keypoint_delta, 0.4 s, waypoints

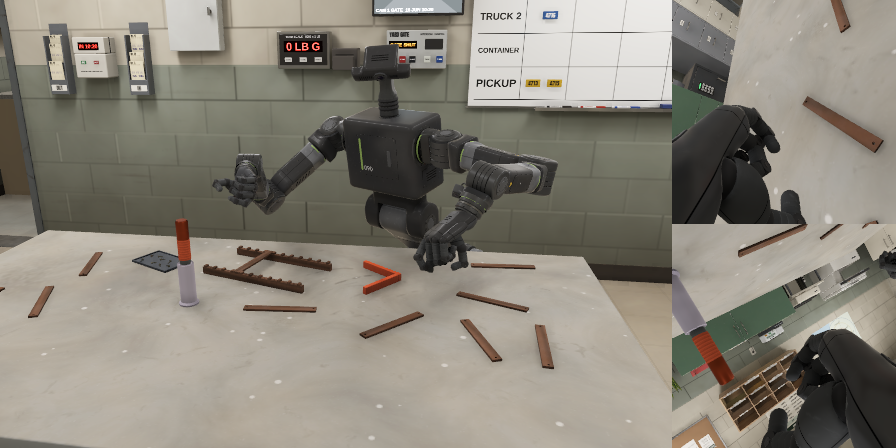R -297 385 1441, -56 -16 -81, 71 40 -57, 18, tips 17 24 106, 17 70 107, 7 44 74, -10 40 66, -21 39 60. L 225 490 1149, 4 98 -20, 96 1 27, 25, tips 16 -19 106, 16 -75 107, 6 -43 74, -9 -40 65, -21 -39 59. Base. Camera 618, 0 31 95, 100 1 0

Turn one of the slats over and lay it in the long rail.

R542487507538541464561530478t500500500i500500500m500500500r500500500l500500500 L512518483494498493506498500t500494498i500507498m500500498r500500498l500500498
